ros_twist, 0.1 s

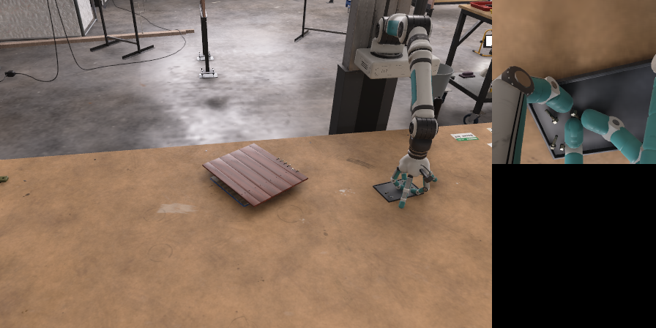R 730 -166 2, 3 2 -100, -84 -54 -4, 15, tips 0 -16 133, 111 -36 131, 9 12 132, -9 12 132, -113 -37 129. Base. Camera 1743 -894 864, -82 11 -56, 14 99 0

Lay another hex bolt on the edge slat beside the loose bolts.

twist: {linear: {x: 0.000, y: 0.000, z: 0.000}, angular: {x: 0.00, y: 0.00, z: 0.00}}
gripper: {position: 0.013}
thumb: {thumb_x: 0.000, thumb_y: -0.010, thumb_z: -0.010}
index: {index_x: -0.009, index_y: 0.008, index_z: 0.011}
middle: {middle_x: 0.000, middle_y: 0.000, middle_z: 0.000}
ring: {ring_x: -0.010, ring_y: 0.010, ring_z: 0.000}
little: {little_x: 0.000, little_y: 0.000, little_z: 0.000}
cmd_vel: {linear: {x: 0.000, y: 0.000}, angular: {z: 0.00}}
